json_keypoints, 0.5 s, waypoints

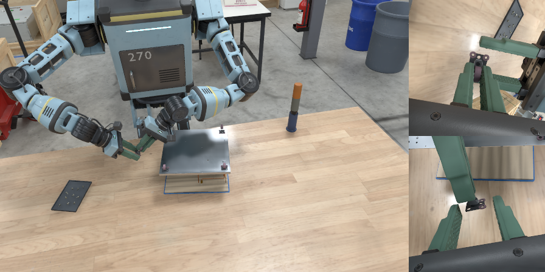R 416 -119 124, -6 70 -71, 100 9 0, 42. L 406 -93 138, 7 -72 -69, 6 -69 72, 10. Base. Camera 1377 0 927, -77 12 -62, 18 98 -4
{"right": {"points": [423.3, -203.7, 208.5, 385.0, -121.9, 123.6, 446.9, -116.6, 123.5]}, "left": {"points": [398.0, -6.8, 221.5, 406.9, -103.2, 149.0, 405.2, -82.5, 127.4]}, "base": [0.0, 0.0, 0.000]}

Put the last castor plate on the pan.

{"right": {"points": [424.0, -248.1, 271.9, 388.3, -194.5, 165.9, 450.2, -189.2, 166.0]}, "left": {"points": [340.8, 21.5, 282.4, 342.8, -23.2, 170.6, 344.6, -4.2, 164.8]}, "base": [0.0, 0.3, 0.000]}
